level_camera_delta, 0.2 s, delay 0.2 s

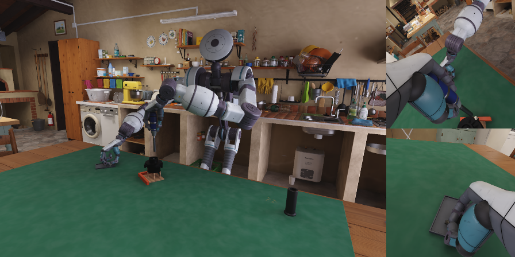R -506 530 1322, 13 94 -33, -93 0 -37, 0, tips 25 50 132, 28 68 135, 9 56 79. L -209 256 1205, -2 100 4, 82 4 -57, 27, tips 21 -34 153, 33 -80 155, 9 -81 154. Base. Camera 531, 1 21 98, 100 -2 0

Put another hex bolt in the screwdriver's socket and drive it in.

R500502500500500500500t500504499i501496498m500500500 L500499500500500500485t502472491i498512496m500514495 B500500500
